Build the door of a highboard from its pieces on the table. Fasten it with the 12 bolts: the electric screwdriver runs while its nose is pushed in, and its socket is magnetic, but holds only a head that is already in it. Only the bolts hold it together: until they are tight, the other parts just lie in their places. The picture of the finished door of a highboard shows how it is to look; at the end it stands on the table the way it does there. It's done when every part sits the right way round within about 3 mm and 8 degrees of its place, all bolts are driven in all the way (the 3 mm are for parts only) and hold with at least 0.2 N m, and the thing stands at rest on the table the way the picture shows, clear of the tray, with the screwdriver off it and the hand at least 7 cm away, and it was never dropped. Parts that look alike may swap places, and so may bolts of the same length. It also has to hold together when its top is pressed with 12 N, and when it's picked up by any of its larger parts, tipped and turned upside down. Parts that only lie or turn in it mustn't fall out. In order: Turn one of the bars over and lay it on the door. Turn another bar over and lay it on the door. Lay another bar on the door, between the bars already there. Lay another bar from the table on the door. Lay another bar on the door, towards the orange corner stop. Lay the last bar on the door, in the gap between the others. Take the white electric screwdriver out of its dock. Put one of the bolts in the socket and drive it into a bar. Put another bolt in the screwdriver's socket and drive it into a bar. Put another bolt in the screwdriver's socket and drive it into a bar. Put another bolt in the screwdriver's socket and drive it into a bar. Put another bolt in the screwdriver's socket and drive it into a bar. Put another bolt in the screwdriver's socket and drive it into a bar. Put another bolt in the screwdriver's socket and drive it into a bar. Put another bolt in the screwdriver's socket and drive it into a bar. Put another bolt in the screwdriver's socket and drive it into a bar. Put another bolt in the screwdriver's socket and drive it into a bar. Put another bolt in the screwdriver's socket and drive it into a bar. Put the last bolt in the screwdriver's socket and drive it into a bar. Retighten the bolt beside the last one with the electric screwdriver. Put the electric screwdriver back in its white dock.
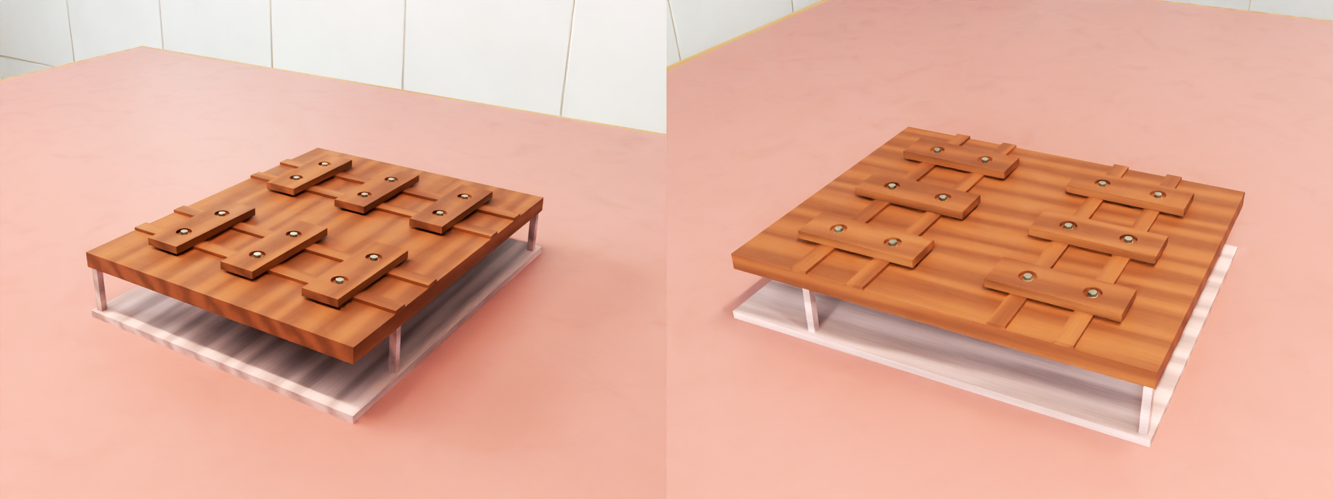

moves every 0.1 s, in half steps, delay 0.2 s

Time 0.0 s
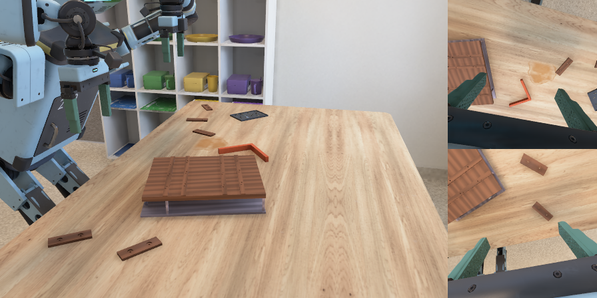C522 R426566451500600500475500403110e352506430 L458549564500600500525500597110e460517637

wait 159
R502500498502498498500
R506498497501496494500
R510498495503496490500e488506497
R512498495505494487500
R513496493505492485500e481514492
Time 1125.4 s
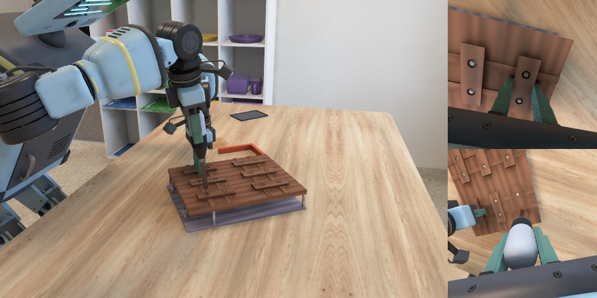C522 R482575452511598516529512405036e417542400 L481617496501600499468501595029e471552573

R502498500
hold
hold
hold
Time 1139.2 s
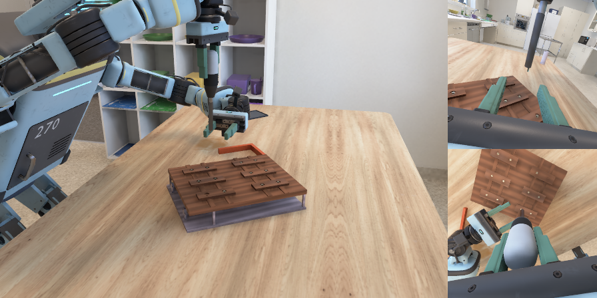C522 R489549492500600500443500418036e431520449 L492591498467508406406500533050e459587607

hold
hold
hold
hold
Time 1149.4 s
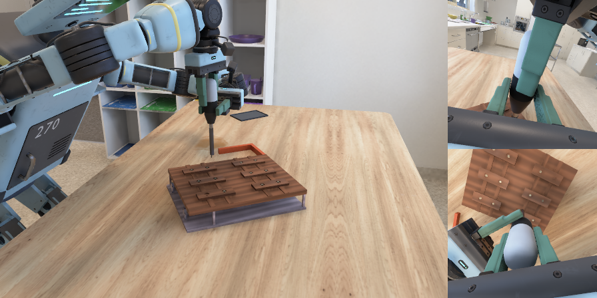C522 R488567493504600499443501418044e432527440 L488571489467508406406500533037e463579603

L498496500
R500500500
R504500500500500502500
R506502497502500504500
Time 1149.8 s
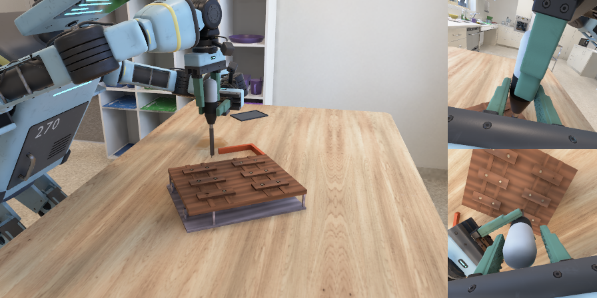C522 R488566493504600499443501418056e432527440 L488571489467508406406500533037e463579604

R506502497503502506500
R506500497
R504500500500500502500
hold
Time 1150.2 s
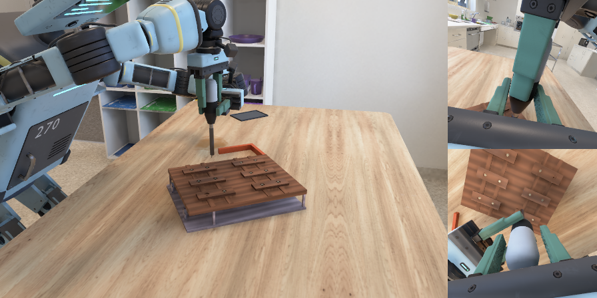C522 R489567492501600500442500418056e433528442 L488571489467508406406500533037e463579604

hold
hold
hold
hold
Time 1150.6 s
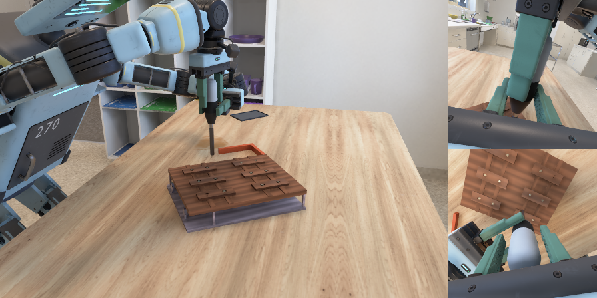C522 R490567492500600500443500418056e433528442 L488571489467508406406500533037e463579604

hold
hold
hold
hold
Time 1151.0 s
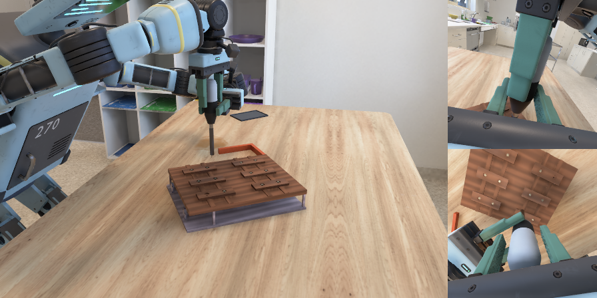C522 R490567492500600500443500418056e433528442 L488571489467508406406500533037e463579603

hold
hold
hold
hold
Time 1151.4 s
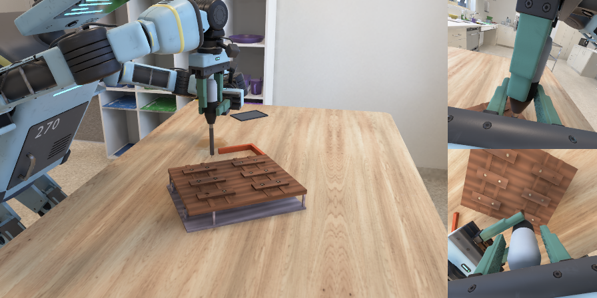C522 R490567492500600500443500418056e433528442 L488571489467508406406500533037e463579603

hold
hold
hold
hold
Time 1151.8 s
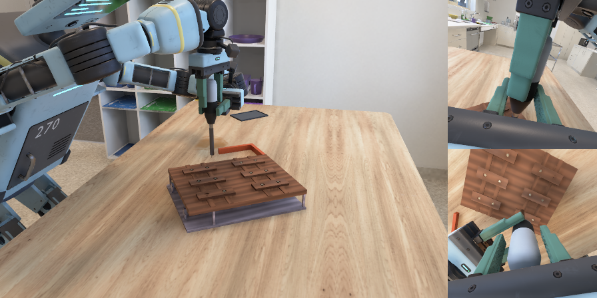C522 R490567492500600500443500418056e433528442 L488571489467508406406500533037e463579603

hold
hold
hold
hold
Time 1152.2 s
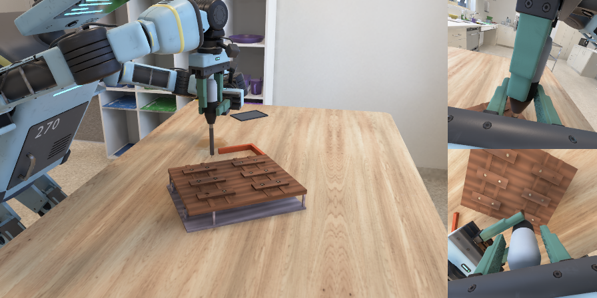C522 R490567492500600500443500418056e433528442 L488571489467508406406500533037e463579603

hold
hold
hold
hold
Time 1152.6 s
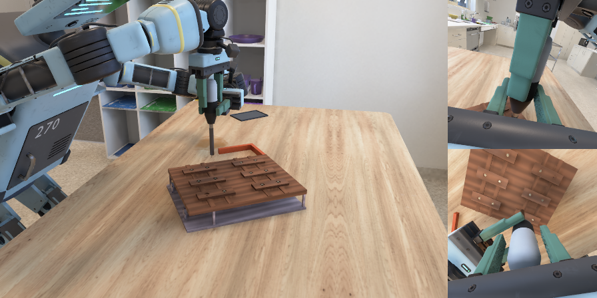C522 R490567492500600500443500418056e433528442 L488571489467508406406500533037e463579603

hold
hold
hold
hold
hold
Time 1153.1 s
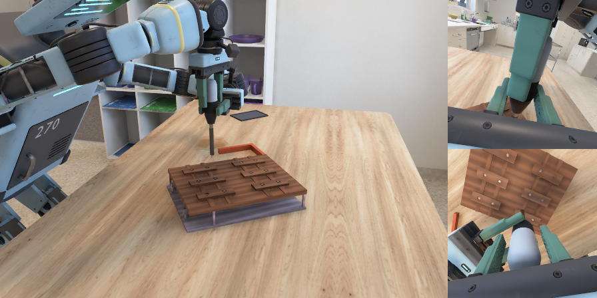C522 R490567492500600500443500418056e433528442 L488571489467508406406500533037e463579603

hold
hold
hold
hold
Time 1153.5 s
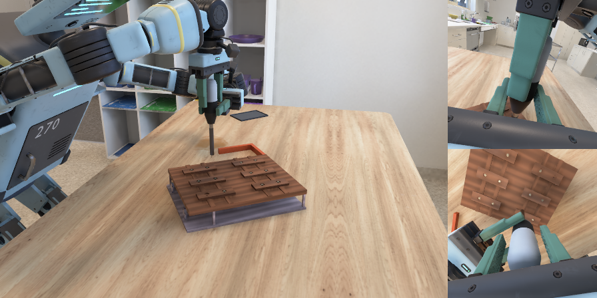C522 R490567492500600500443500418056e433528442 L488571489467508406406500533037e463579603

hold
hold
hold
hold
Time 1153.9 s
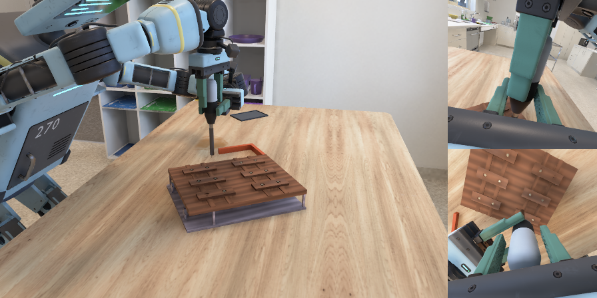C522 R490567492500600500443500418056e433528442 L488571489467508406406500533037e463579603

R500500500500500500492
R500500498
R498500496
hold
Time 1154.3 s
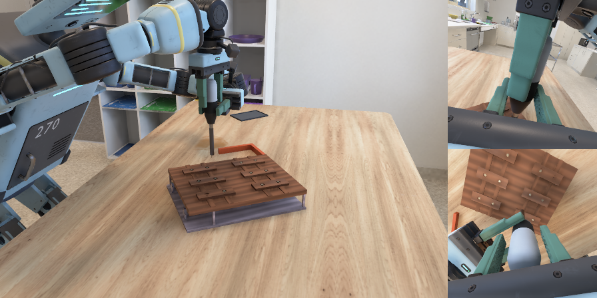C522 R490567492500600500443500418048e433528442 L488571489467508406406500533037e463579603

hold
R500500500500500500460
R500500500500500500460
R500500500500500500490
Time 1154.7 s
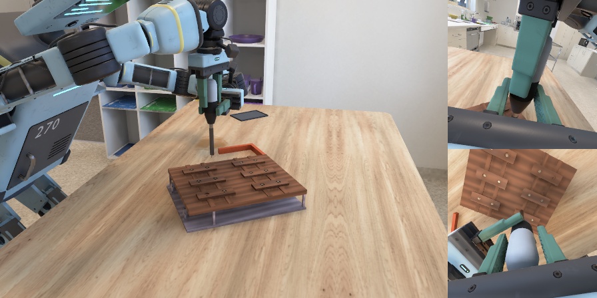C522 R489567492500600500443500418041e433528441 L488571489467508406406500533037e463579603

R500500500500500500490 L500498500500500500500
R500500500500500500490 L500498500
hold
hold
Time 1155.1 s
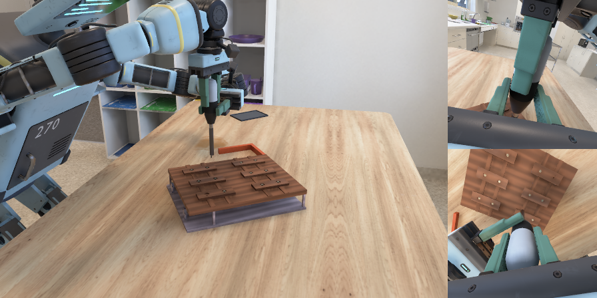C522 R490567492500600500443501418036e433528441 L488571489467508406406500533037e463579603

hold
hold
hold
hold
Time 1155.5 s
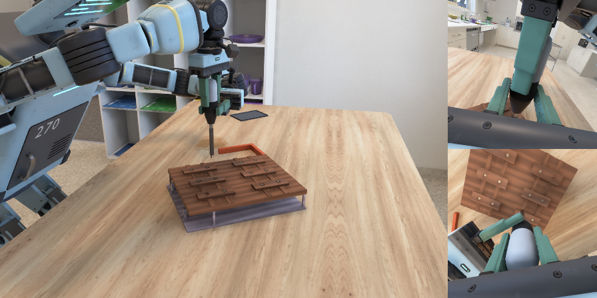C522 R490567492500600500443501418036e433528441 L488571489467508406406500533037e463579603

hold
hold
hold
hold
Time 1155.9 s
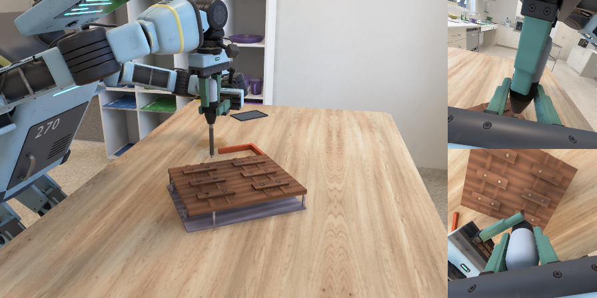C522 R490567492500600500443501418036e433528441 L488571489467508406406500533037e463579603

L500498500500500500521
hold
hold
hold
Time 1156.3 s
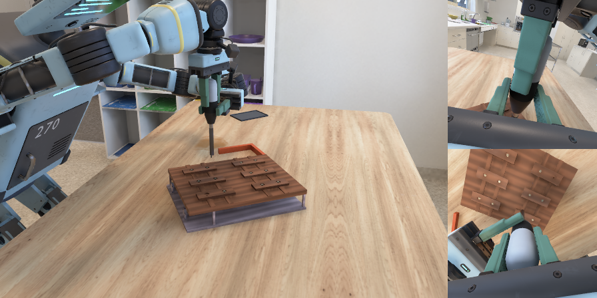C522 R490567492500600500443500418036e433528441 L488570489467508406406500533045e463579603

L501502506
L506502518
L511500529
L514500541e492494525
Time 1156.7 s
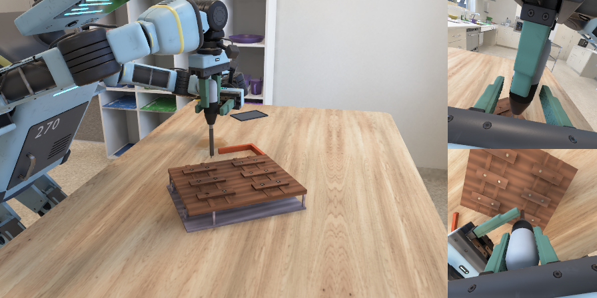C522 R490567492500600500443500418036e433528441 L489571490467508406406500533058e463579604

R500490500 L514508543500500500466
R500478500 L512522537
R498464500 L509538525
R498450502 L503552512
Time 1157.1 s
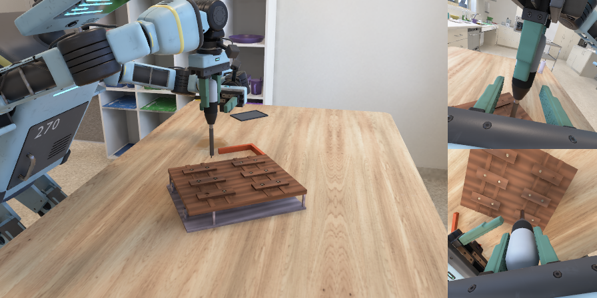C522 R490566492500600500443500418036e433528442 L492572498467507406406500533047e460579609

R498444502 L498554502
R498444502 L497546494
R500452500 L497532486
R500460500 L494516482
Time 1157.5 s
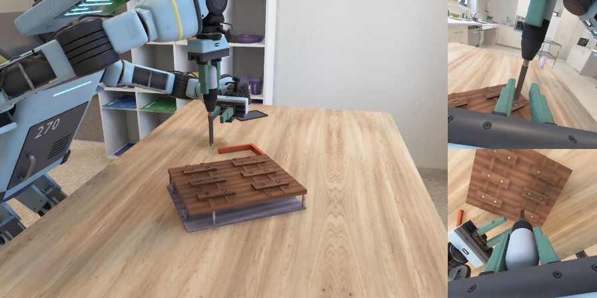C522 R489555492500600500443500418036e431522446 L492583501467507406406500533024e459584609

R500472500 L495504486
L495500492
hold
L500500500
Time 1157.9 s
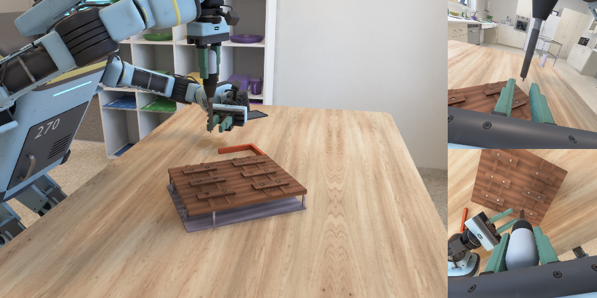C522 R489548492500600500443501418036e430520449 L491586497467507406406500533024e459586608

hold
hold
hold
hold
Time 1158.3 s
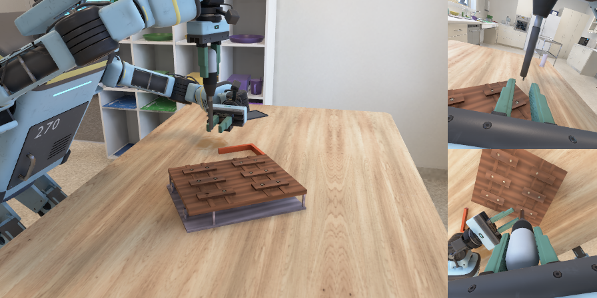C522 R489548492500600500443500418036e431520449 L491586497467508406406500533024e459586608

hold
hold
hold
hold
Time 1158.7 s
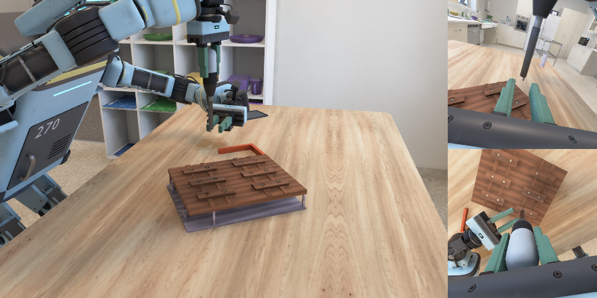C522 R489548492500600500443500418036e430520449 L491586497467508406406500533024e459586608

hold
hold
hold
hold
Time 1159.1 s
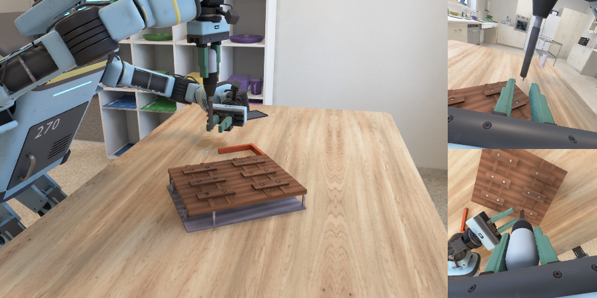C522 R489548492500600500443500418036e430520449 L491586497467508406406500533024e459586608

hold
hold
hold
hold
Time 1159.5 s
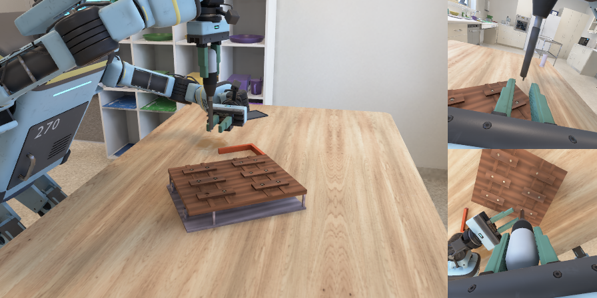C522 R489548492500600500443500418036e430520449 L491586497467508406406500533024e459586608

hold
hold
hold
hold
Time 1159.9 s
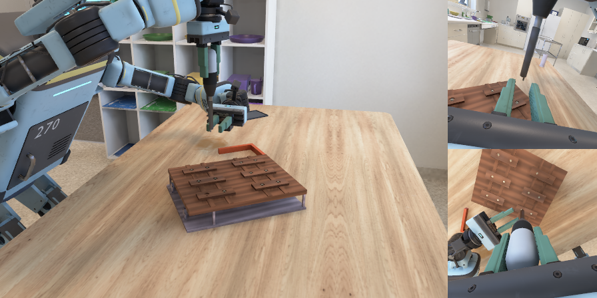C522 R489548492500600500443500418036e430520449 L491586497467508406406500533024e459586608

hold
hold
hold
hold
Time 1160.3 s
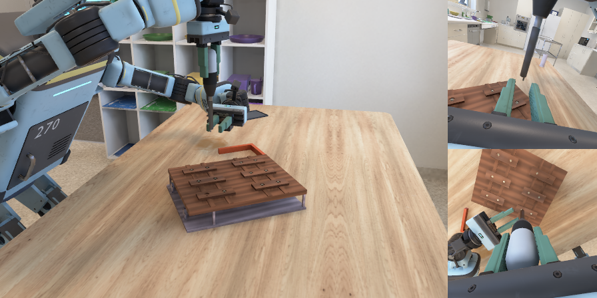C522 R489548492500600500443500418036e430520449 L491586497467508406406500533024e459586608

hold
hold
hold
hold
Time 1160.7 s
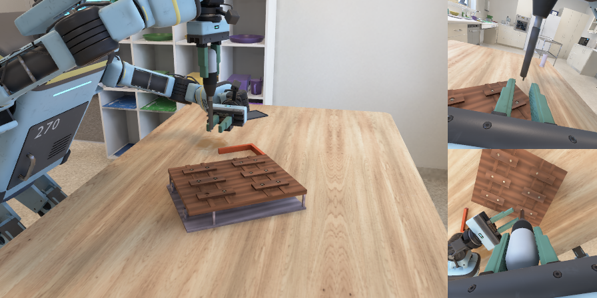C522 R489548492500600500443500418036e430520449 L491586497467508406406500533024e459586608

hold
hold
hold
hold
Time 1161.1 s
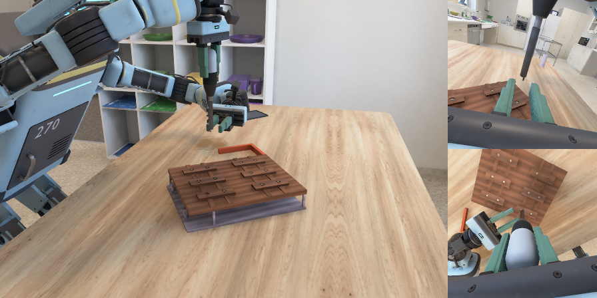C522 R489548492500600500443500418036e430520449 L491586497467508406406500533024e459586608

hold
hold
hold
hold
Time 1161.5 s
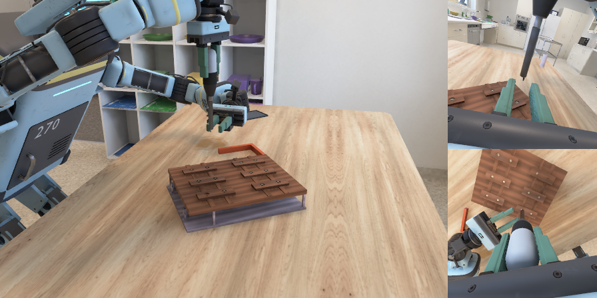C522 R489548492500600500443500418036e430520449 L491586497467508406406500533024e459586608

hold
hold
hold
hold
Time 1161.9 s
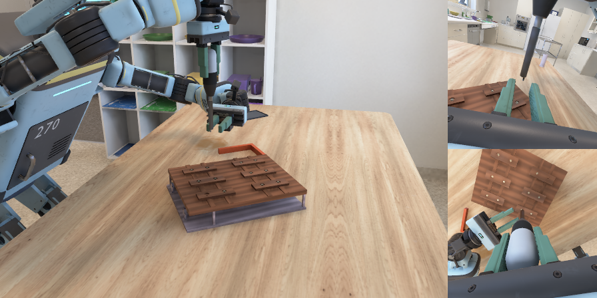C522 R489548492500600500443500418036e430520449 L491586497467508406406500533024e459586608

hold
L500500500500500500490
L497502494
L495504488
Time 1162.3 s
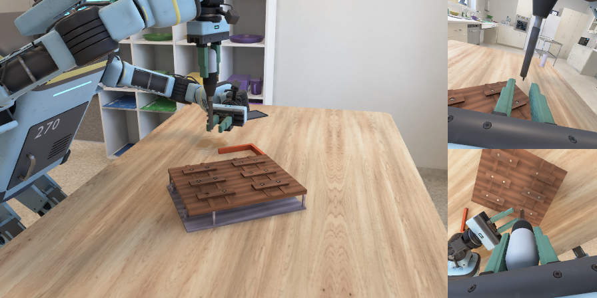C522 R489548492500600500443500418036e430520449 L491586497467508406406500533024e459586608

L492506485
L494504484
L495502486e505496493
L497500488
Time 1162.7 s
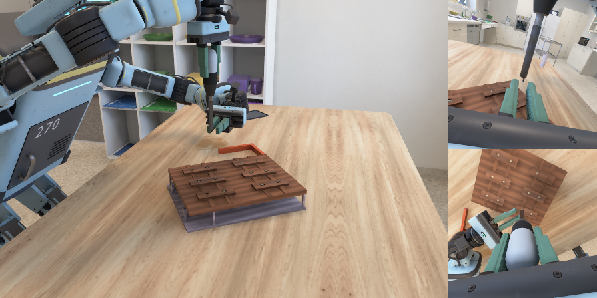C522 R489548492500600500443500418036e430520449 L490587495467507406406500533014e459586606

L497500490
L495500490
L495498490
L497500490
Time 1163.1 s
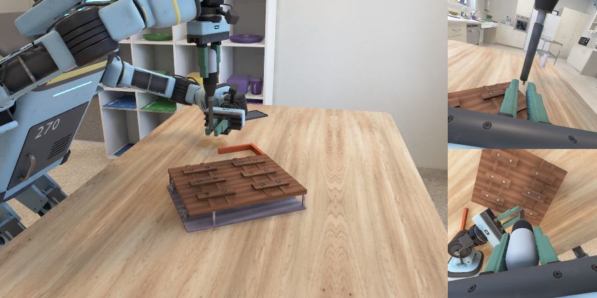C522 R489548492500600500443500418036e430520449 L489587492467508406406500533014e460586605

L497500494
hold
hold
L500500500500500500486
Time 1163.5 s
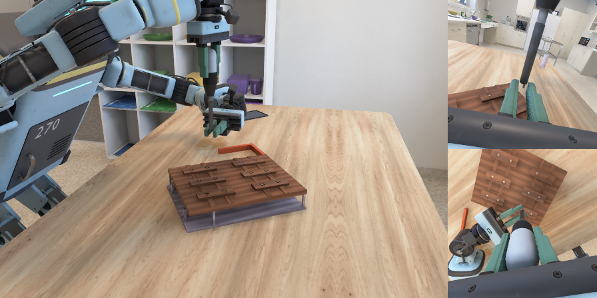C522 R489548492500600500443500418036e430520449 L489587491467507406406500533014e460586604

hold
hold
hold
L500498502500500500500
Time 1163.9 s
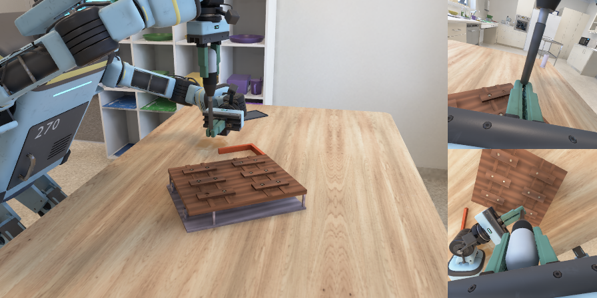C522 R490548492501600500443500418036e430520449 L488587490467508406406500533003e460586604

L502496500
hold
R498502502
R498500502
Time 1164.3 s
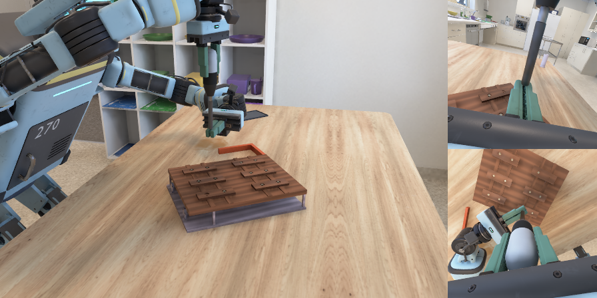C522 R490548492500600502443502418036e430520449 L489587490467508406406501533003e460586604

hold
hold
hold
L500496500
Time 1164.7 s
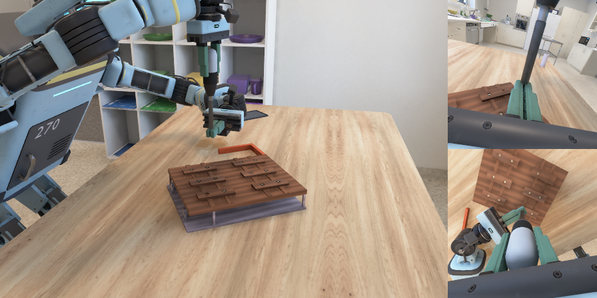C522 R490548492501600501443501418036e430520449 L489587491467508406406500533002e460586604

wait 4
R498502500
hold
R498500500 L500500500
hold
R498500498
R498498498 L500502502
hold
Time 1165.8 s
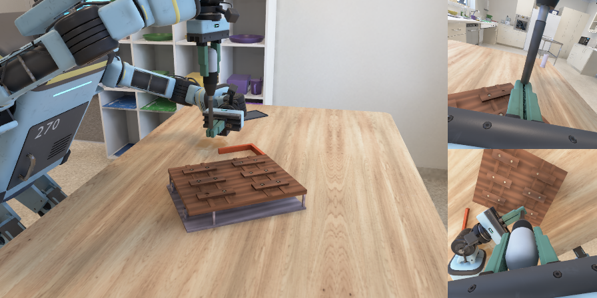C522 R490548492501600500443501418036e430520449 L489587491467508406406500533002e460586604

hold
hold
R498496500498500502500
hold
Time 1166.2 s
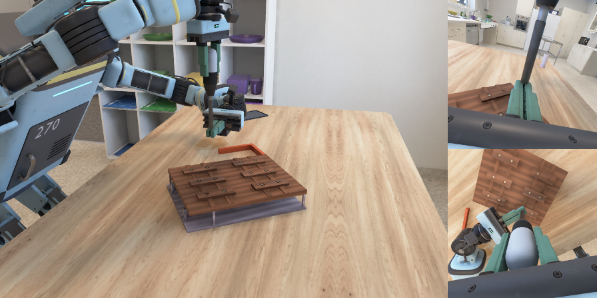C522 R490548492501600501443501418036e430520449 L489587491467508406406500533002e460586604

hold
hold
hold
hold
